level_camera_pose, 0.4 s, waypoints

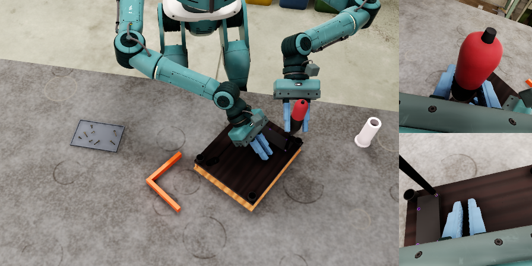R 194 1004 576, 56 68 -47, -64 0 -77, 11. L 251 863 572, -1 51 -86, -100 1 1, 34. Base. Camera 1830, 0 84 54, 100 0 0
R548751394556568453436500423011 L563716393499551414400501501034 B500500500

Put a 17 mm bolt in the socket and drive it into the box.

R548753394555569454436500423011 L563717393499551414400500502010
